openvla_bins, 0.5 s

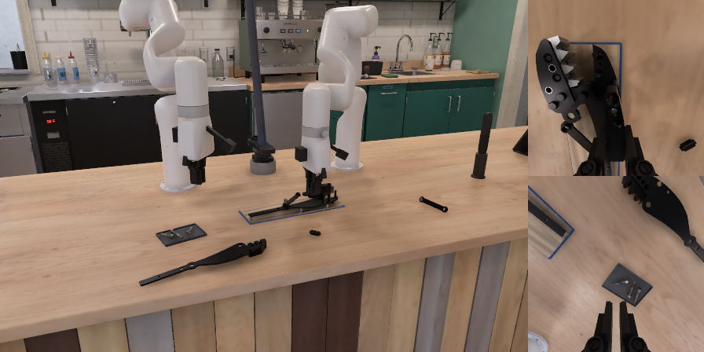R -169 -6 1068, 1 95 33, -38 30 -87, 8. L 145 27 1223, 1 95 33, 39 30 -87, 18. Camera 1268, -1 -95 -32

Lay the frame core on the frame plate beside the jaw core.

128 128 128 128 128 128 26 131 130 129 128 128 128 19
